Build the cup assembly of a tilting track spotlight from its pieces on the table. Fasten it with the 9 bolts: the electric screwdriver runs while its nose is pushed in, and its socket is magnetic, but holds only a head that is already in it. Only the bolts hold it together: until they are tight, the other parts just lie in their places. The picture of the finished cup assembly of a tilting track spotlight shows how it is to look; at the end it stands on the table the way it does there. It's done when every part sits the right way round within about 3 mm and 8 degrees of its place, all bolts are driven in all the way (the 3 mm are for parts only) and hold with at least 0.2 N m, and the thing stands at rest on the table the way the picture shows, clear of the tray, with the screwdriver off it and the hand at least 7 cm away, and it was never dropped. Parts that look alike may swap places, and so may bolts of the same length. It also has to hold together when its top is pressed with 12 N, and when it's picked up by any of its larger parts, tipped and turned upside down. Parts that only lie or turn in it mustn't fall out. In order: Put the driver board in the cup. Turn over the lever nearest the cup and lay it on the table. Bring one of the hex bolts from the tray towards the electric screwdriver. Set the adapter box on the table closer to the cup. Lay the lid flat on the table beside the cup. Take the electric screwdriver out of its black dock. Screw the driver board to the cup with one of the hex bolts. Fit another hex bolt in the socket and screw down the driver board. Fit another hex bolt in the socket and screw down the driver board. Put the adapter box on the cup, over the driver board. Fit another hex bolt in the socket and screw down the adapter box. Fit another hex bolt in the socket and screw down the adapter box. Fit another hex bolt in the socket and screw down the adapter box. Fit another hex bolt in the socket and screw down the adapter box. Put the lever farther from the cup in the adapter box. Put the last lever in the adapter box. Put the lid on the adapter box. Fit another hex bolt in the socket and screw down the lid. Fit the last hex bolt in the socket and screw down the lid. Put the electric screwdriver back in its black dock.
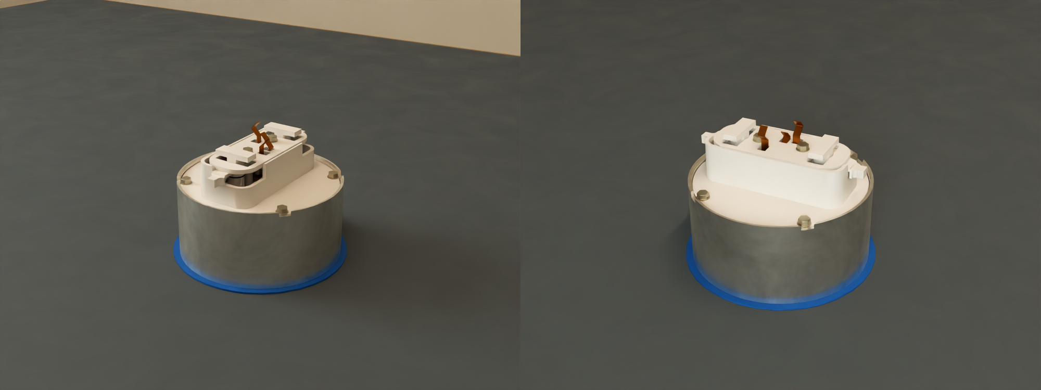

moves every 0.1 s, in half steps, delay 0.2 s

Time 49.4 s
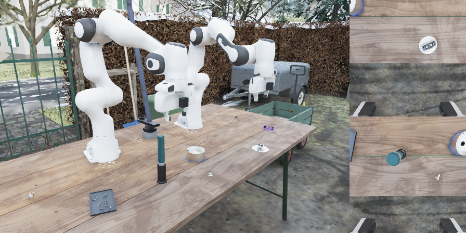C517 R505578496500600501572500570080e412491563 L614576566500600500571500570080e552496666

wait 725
L504500504500500500460
L511498513500500500460
L526494526500502500460
L544490539500504500462
L557490554
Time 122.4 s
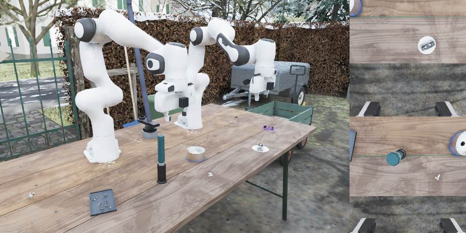C517 R505578496500600501572499570080e412491563 L616575569500600500572500569054e552496667

L564492566500504500500
L569498576500506500500
L573506581
L569514580500504500500
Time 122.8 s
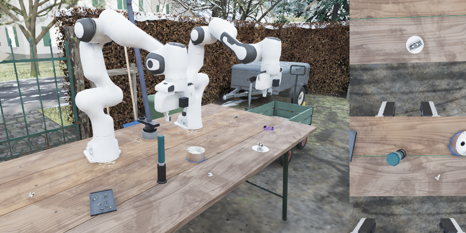C517 R505578496500600501572499570080e412491563 L630574583500600500575500567031e552495671

L561520582500504500500
L553526583500504500500
L551530585500504500500
L549538587502506500500
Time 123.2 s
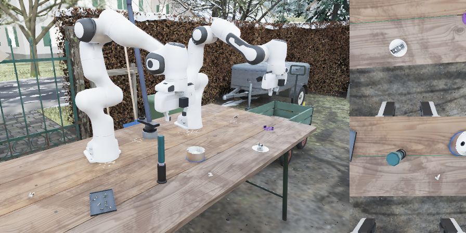C517 R505578496500600501572499570080e412491563 L643578601500600500577500564031e554495675

L547544585
L543552585500504498500
L537556586500504498500
L531560586500504500500
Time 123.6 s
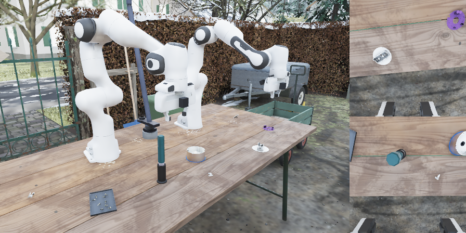C517 R505578496500600501572499570080e412491563 L653587619500600500579500561031e556495677

L527562584500504500500
L525564582
L525566580500502498500
L523570578500504500500
